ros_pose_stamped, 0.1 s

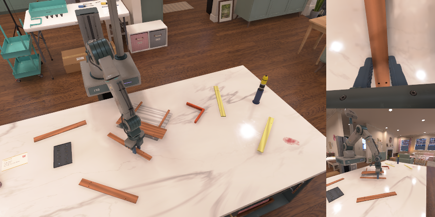R 587 56 35, 0 0 -100, -58 81 0, 26. Base. Camera 1300 -45 1047, -67 24 -70, 36 93 -1
pose: {position: {x: 0.5873, y: 0.0557, z: 0.0346}, orientation: {x: 0.305, y: -0.952, z: 0.000, w: 0.001}}
gripper: {position: 0.0264}
base: {forward: 0.0000, left: 0.0000, turn_left: 0.000}

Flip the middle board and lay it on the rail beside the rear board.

pose: {position: {x: 0.5747, y: 0.0692, z: 0.0653}, orientation: {x: 0.314, y: -0.949, z: 0.008, w: -0.002}}
gripper: {position: 0.0215}
base: {forward: -0.0001, left: 0.0000, turn_left: 0.000}
